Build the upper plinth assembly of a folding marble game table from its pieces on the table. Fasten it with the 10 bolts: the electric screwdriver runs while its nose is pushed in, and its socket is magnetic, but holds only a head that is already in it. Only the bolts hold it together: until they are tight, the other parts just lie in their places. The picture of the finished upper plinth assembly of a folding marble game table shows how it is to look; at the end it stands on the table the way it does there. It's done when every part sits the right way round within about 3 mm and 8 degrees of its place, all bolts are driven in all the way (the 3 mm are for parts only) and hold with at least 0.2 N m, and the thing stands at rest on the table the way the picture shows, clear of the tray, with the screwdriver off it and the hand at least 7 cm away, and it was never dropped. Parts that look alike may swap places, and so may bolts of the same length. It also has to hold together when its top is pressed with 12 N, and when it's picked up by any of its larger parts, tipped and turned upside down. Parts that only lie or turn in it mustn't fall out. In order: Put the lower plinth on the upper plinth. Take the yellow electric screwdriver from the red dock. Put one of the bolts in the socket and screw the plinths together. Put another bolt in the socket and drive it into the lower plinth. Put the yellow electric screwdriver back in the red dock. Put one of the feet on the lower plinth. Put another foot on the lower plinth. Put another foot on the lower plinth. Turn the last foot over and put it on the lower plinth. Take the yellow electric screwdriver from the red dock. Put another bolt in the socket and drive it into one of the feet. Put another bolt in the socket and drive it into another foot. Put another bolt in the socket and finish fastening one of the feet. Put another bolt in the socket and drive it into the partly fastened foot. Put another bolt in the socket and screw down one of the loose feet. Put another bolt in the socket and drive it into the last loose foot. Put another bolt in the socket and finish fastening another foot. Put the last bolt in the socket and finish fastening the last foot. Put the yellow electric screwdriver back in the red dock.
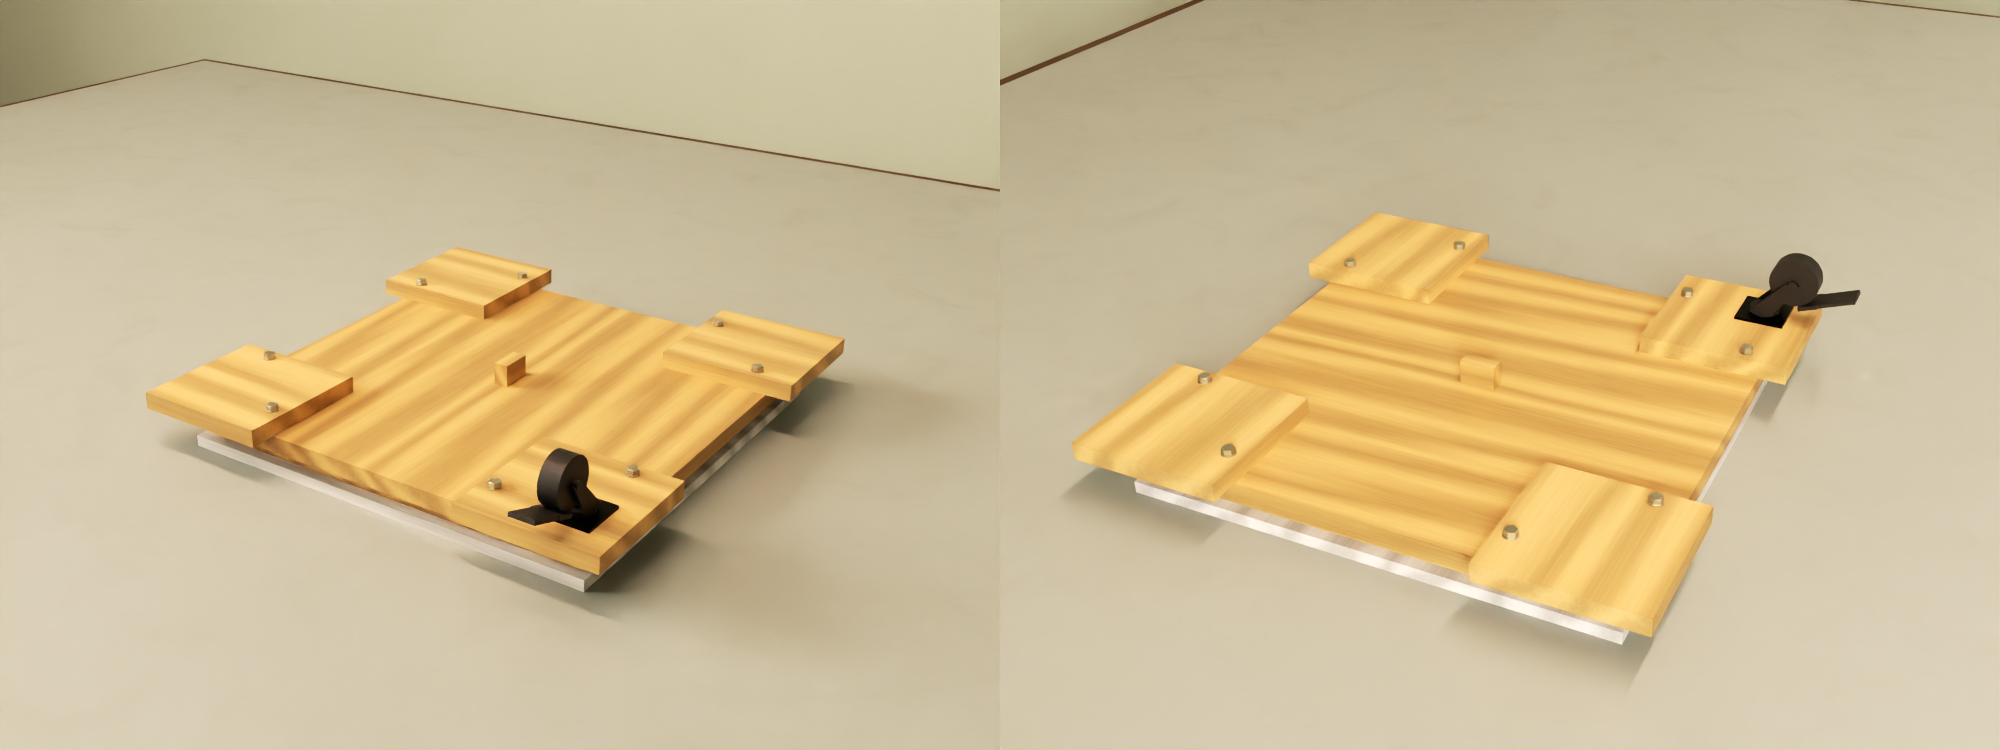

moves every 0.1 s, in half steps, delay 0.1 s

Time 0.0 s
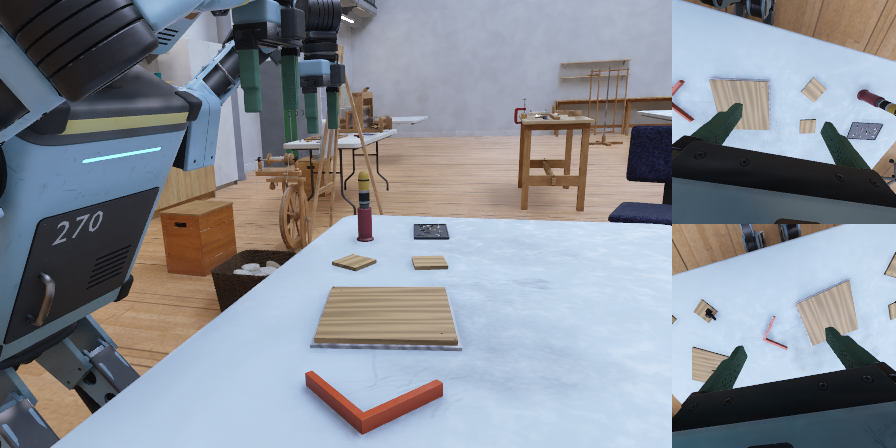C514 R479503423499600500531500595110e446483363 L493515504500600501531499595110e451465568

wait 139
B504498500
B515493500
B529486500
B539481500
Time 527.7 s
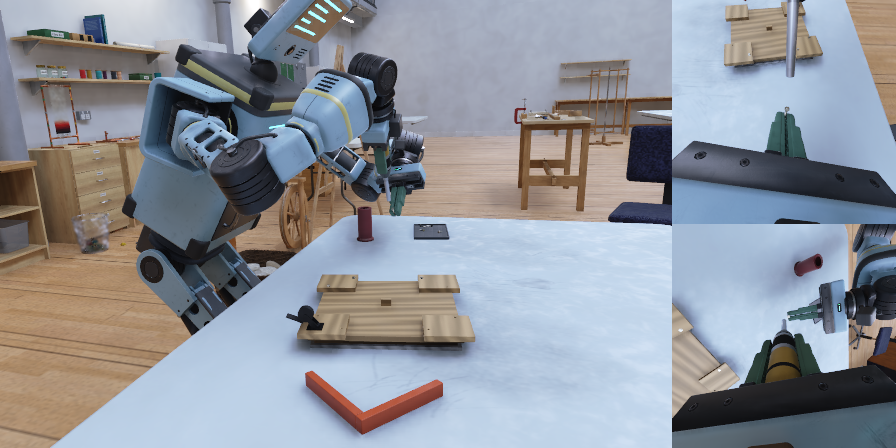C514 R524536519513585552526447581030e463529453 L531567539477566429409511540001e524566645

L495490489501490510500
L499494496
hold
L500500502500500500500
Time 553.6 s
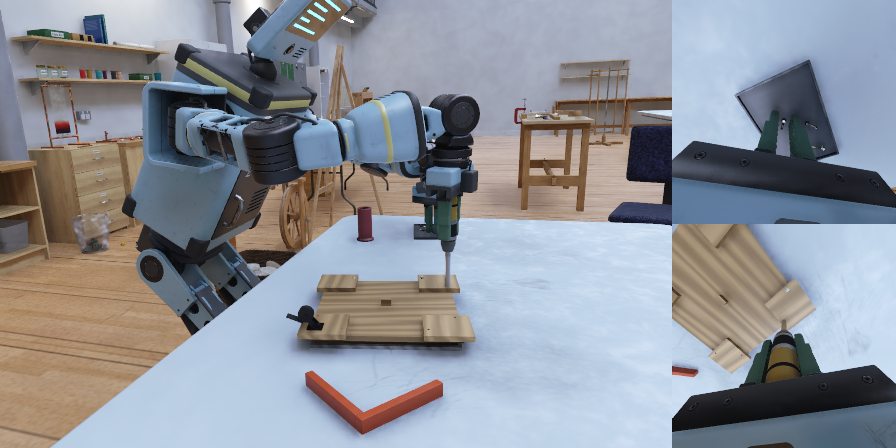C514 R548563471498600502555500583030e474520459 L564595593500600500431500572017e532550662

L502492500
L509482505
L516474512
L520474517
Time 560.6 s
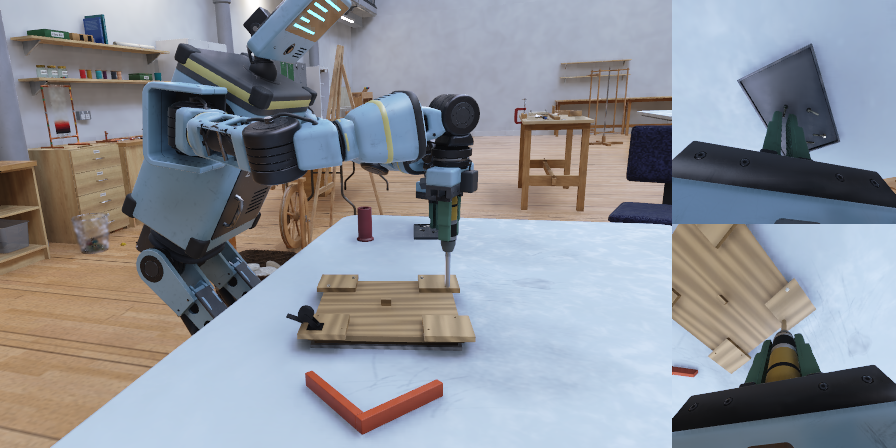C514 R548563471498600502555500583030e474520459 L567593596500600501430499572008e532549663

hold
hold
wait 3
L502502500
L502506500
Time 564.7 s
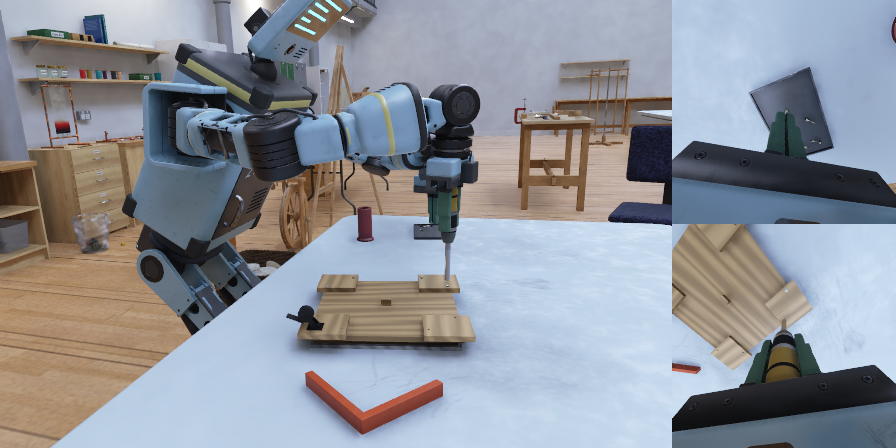C514 R548557472498600503554499584030e474517459 L564586589497600491427503568001e533549661

R471450550517492494500 L439468404463478517500e490528474
R462458567523488491500 L437468404463478521500
R456462581528486490500 L437464404460478523500
R453462588530486490500 L437468402462478523500
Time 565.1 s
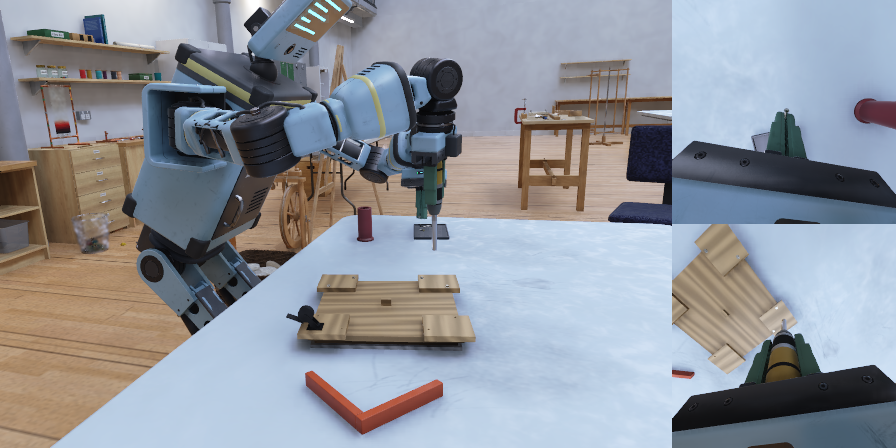C514 R542547482503599514549486586030e470516455 L551578570488593465416509554001e531554656

R451460592530486488500 L441468405462480523500
R450458594530484486500 L442466409464482525500
R453462590528486486500 L447466418468484524500
R458472583526488488500 L455470431475486519500
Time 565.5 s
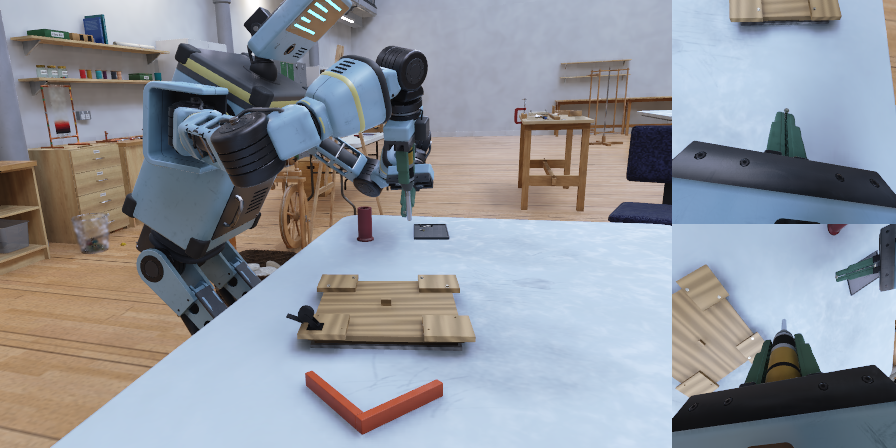C514 R532538501509593535537464586030e464518452 L538571549480577439408506538001e525563647

R468484570522490489500 L471474449482490514500e487516476
R480494554517492492500 L484482469489496508500
R490502539511494495500 L494488485
R497508524 L497494493498500502500
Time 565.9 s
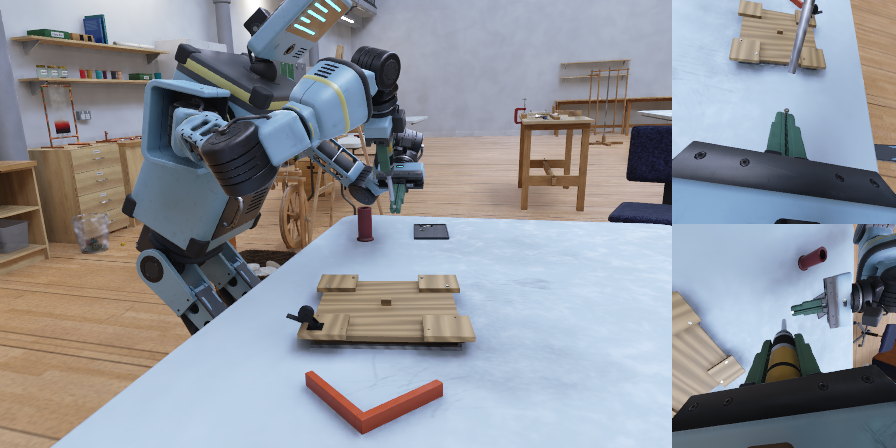C514 R525534516513586549527449581030e461522450 L531565538477565428405501531001e522567641

R501508510
L500502500
hold
R500500500
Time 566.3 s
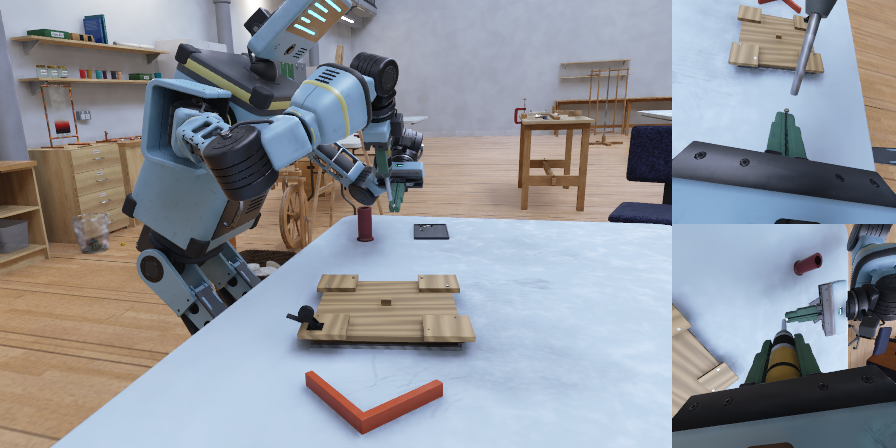C514 R525536519513585551526447581030e461523451 L531565537477564427405500531001e522567641

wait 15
R501502504
R507510511
R510514516
R510512512e506500503
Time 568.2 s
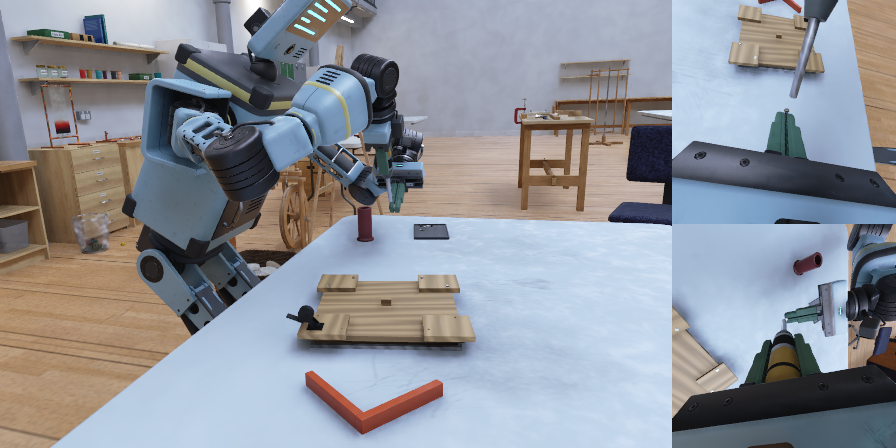C514 R525537520513585551526447581030e462524451 L531565537477564427405500531001e522567641

R507508507 L500498500
hold
hold
hold
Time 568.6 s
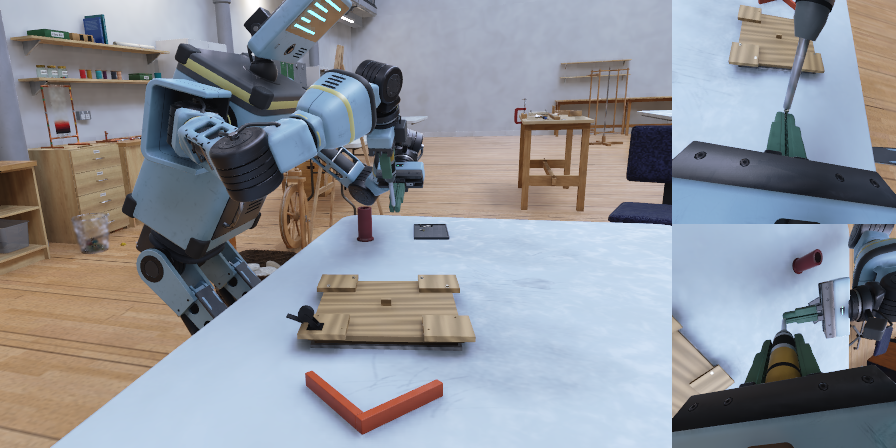C514 R527539522513585551526447581030e463524452 L531565537477564427405500531001e522567641

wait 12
R500500502
R499504504
R501508506
R501510506
R503510507
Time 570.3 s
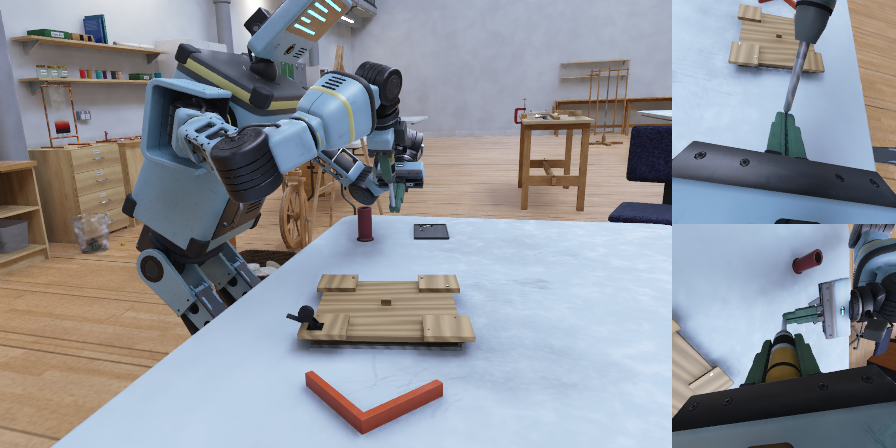C514 R527540523513585551526447581030e463524452 L531565537477565427405500531001e522567641

hold
R501506504 L498494498498500500500
R499506504
R499506504
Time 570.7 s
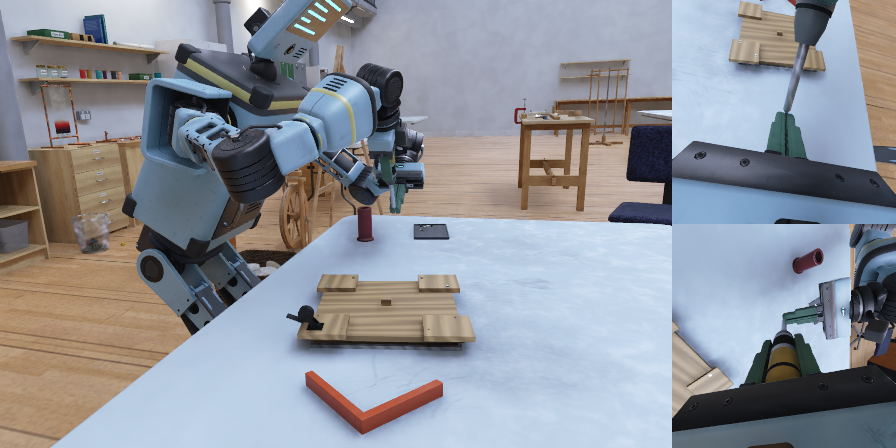C514 R527541523513585551526447581030e464525452 L531565537477565428405500530001e522567641

R501508504
R501506504
R501506506
R499508506
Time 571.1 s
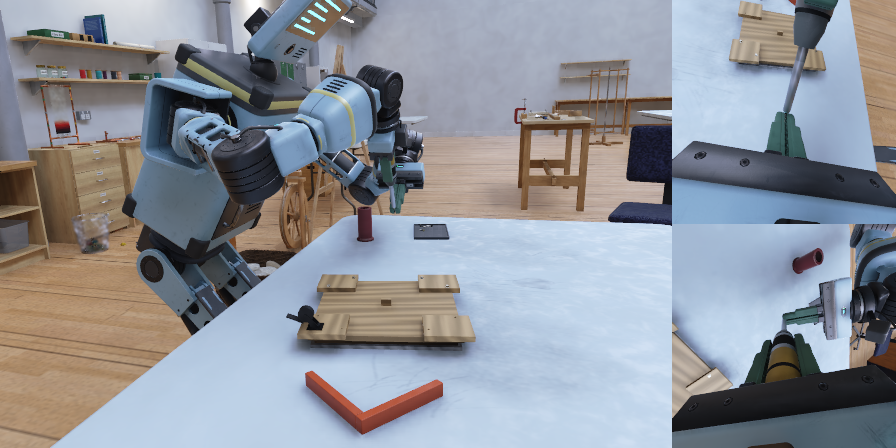C514 R527541523513585552526447581030e463525452 L531565537477566428405500530001e522567641

hold
hold
R501506504
hold
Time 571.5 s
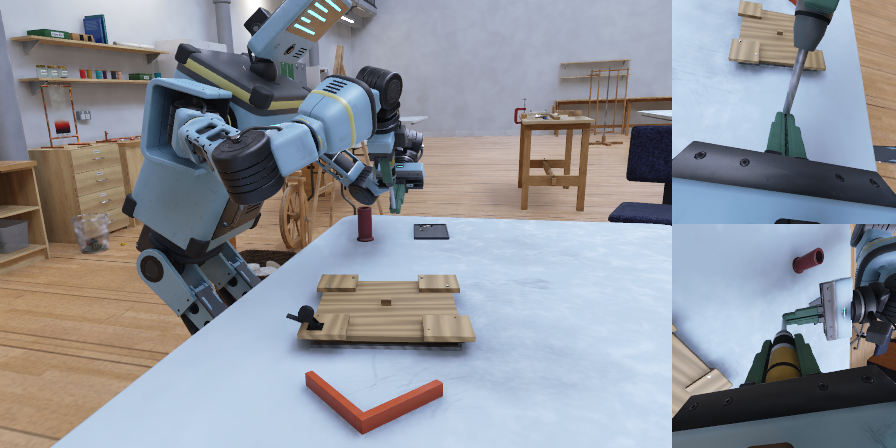C514 R527542524514585551526447581030e463525452 L531565538477566428405500530001e522567641

R501506504
hold
hold
hold
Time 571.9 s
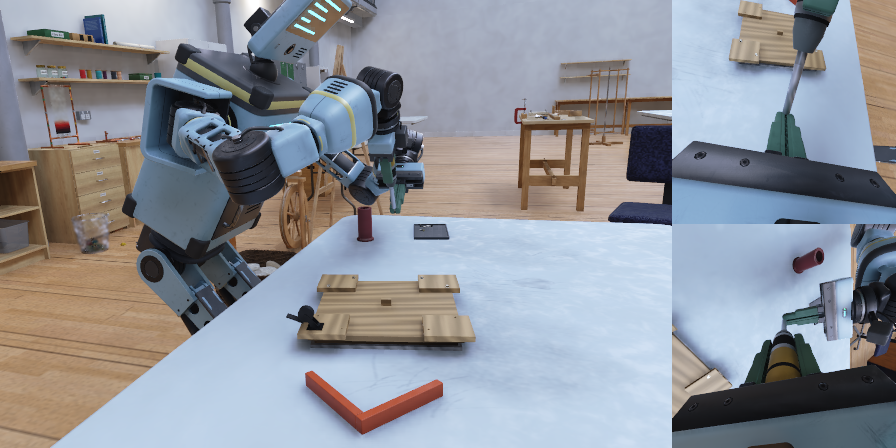C514 R527542524513585551526447581030e464526453 L531566538477566428405500530001e522567641

Re512548518
R500502502
R500498498502502500500
R499494496 L497492495496500499514
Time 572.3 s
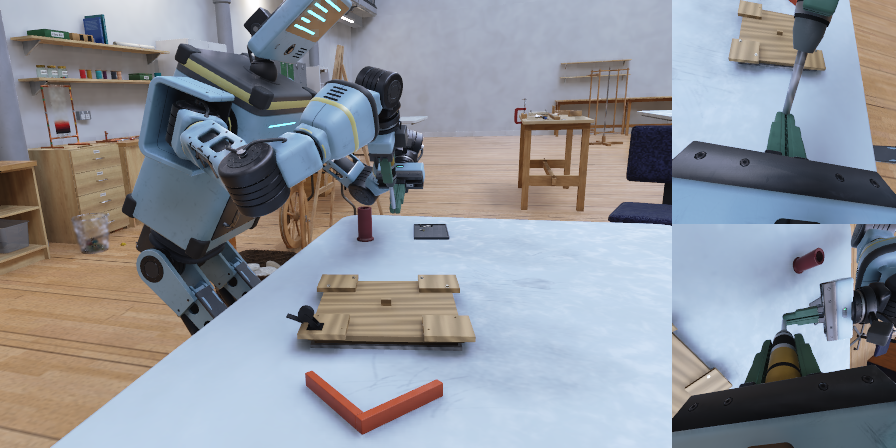C514 R527542524513585551526447581030e465531455 L531566538477566428405500530001e522567641

R498496500 L497494495498500500509
L498498498
R500500500502500500500
R500496498
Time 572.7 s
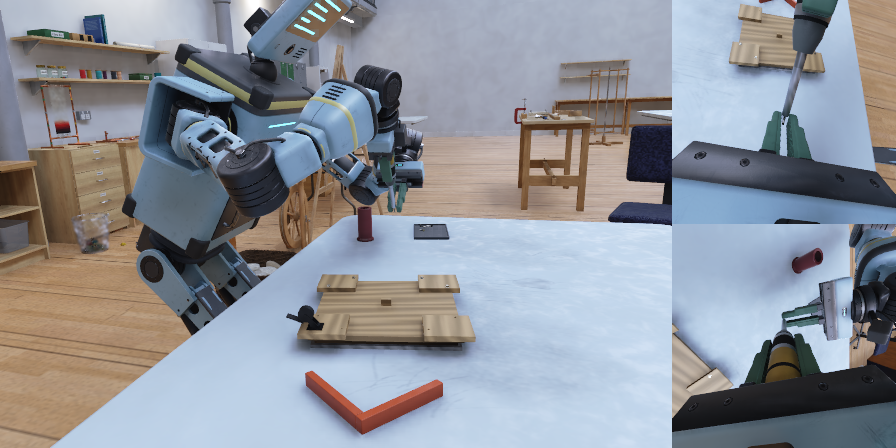C514 R527541524514585551526447580030e465531455 L531565537477565427405501530010e522567641

R501492494
R498486488 L501498504
R490484474496504501500 L505494509
R480486457493506505500 L506490515499504496500
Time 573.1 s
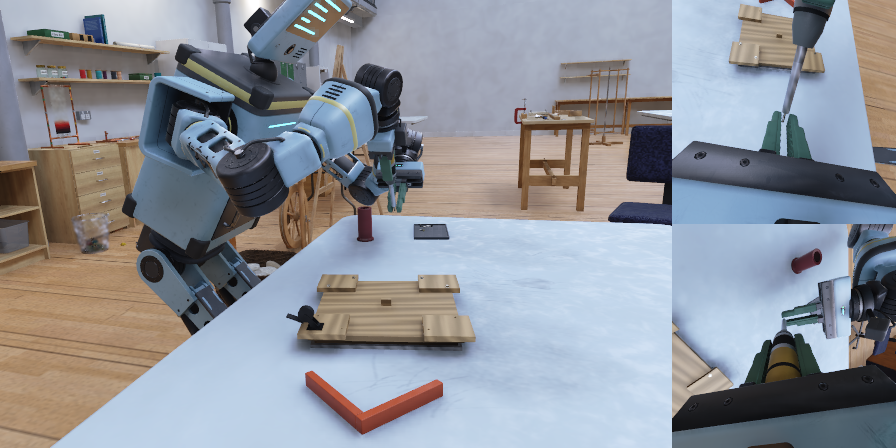C514 R527540522514584552526446580030e464530454 L531565537477565427405500530009e522567641

R469490437491510509500 L509488523498514486500
R461496418488514512500 L512492532497524475500
R455504405484516514500 L513496538497536463500
R452510400482516514500 L514502540497546451500
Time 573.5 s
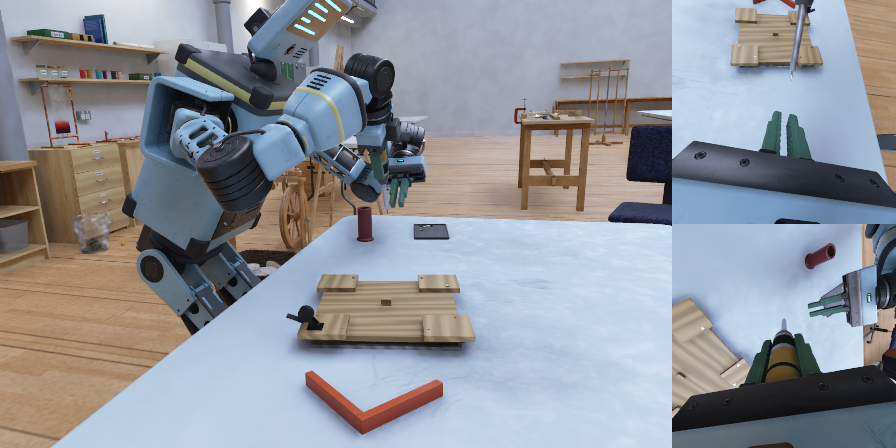C514 R521538509512588545535453581030e457527449 L533563542477566429409510539009e524565644

R448512398482518514500 L518508541496556443500
R448512398482518514500e429476476 L518512543495562439505
R448512400480518513500 L518514543495564439500
R449510402480520511500 L518514543496566441500
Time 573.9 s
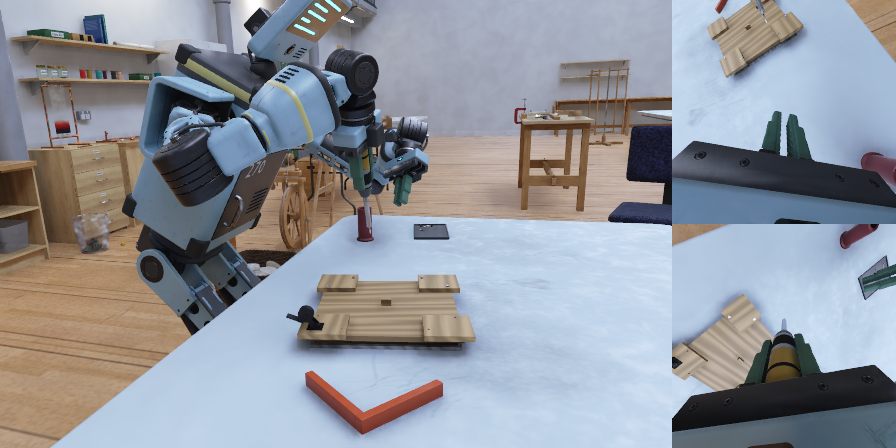C514 R510541488508594532550468581030e442523443 L537564551478573436442543569014e527560651

R450510400480520511500 L518514543496568443500
R450512400480520511500 L518514543496570445500
R450512400480520509500 L518514543497572447500
R453514404480518509500 L518512543499574447503
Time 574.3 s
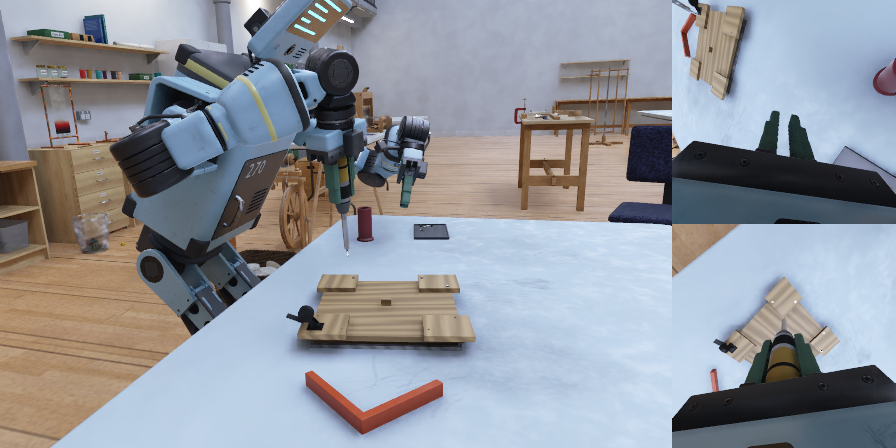C514 R499543466504598517563485576030e428519441 L541567560481580444503558581014e529556658

R459520417483516508500 L518512541499574449500
R467530433487514506500 L518514543499576451494
R476534454492510503500 L518516545500576456500
R488532474494506501500 L518514545500576458500
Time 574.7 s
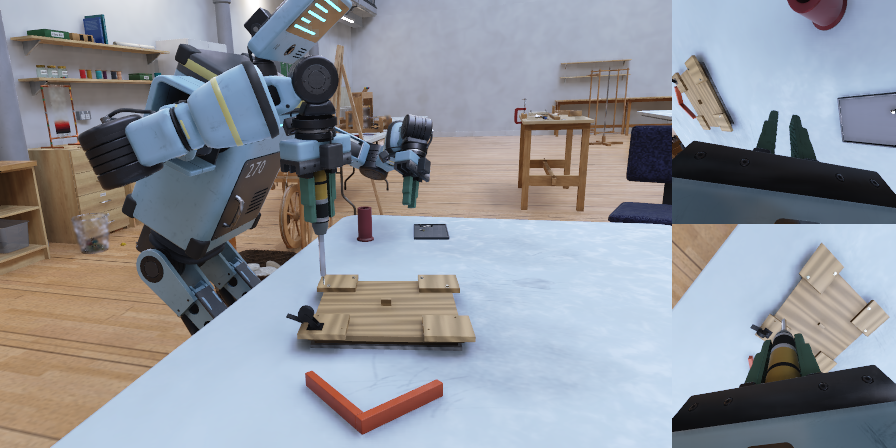C514 R490548448499600505573497568030e417516441 L544570570484587453565545561017e531552663

R495526489 L518512543500580458500e505474525
R499518496 L518512543502582460500
R500508500 L518512543503580462500
L516512543503582464500
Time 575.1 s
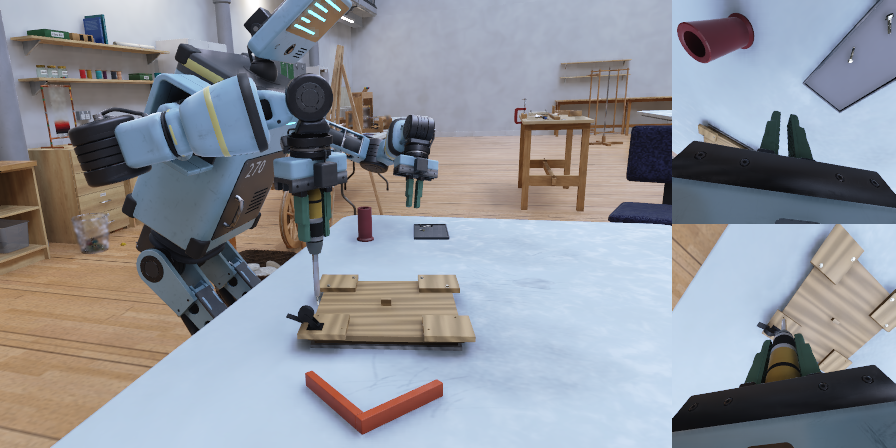C514 R488554445499600502575499566030e414515441 L548573579487592462597519512012e531547669

L514512542505584466500
L516512543505584468500
L516514543506584473500
L518514545506584475500
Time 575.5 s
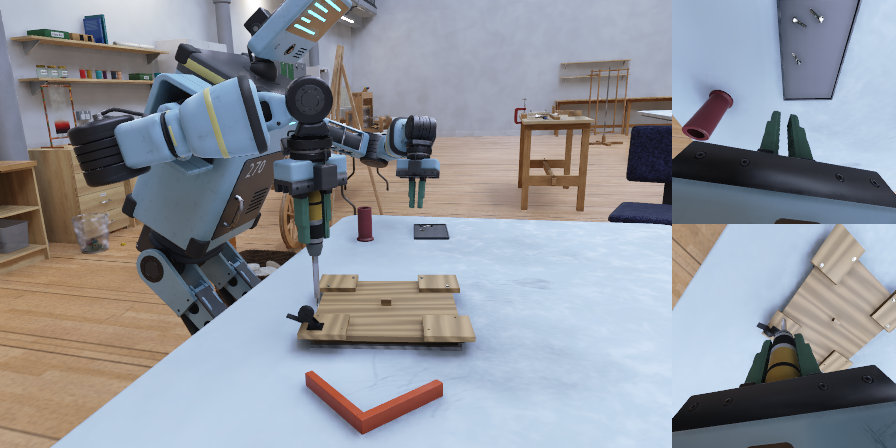C514 R488554445499600502575499566030e414515441 L552576588490596473588495452012e531543673

L518512547508586475500
L518510545507586477500
L518510543509588481500
L518512543510588483500
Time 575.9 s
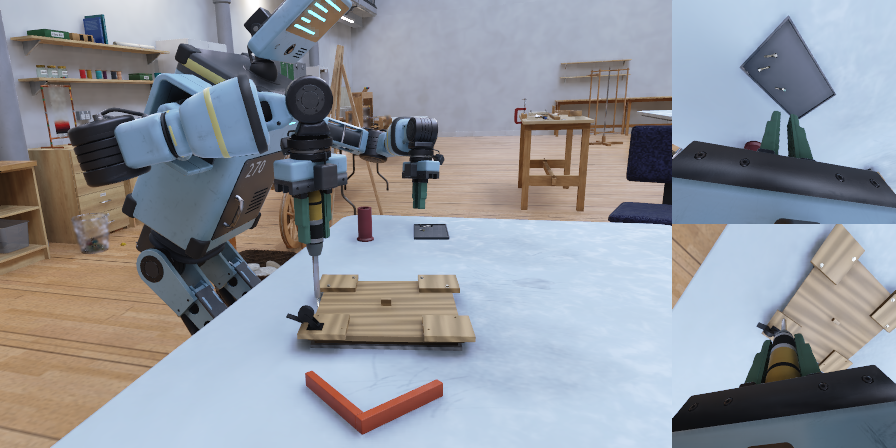C514 R488554445499600502575499567030e414515441 L556578598494598483541487410012e531540677

L518510543510586485500e500478516
L516512541510584489500
L517518537509580491500
L514524530509568491500
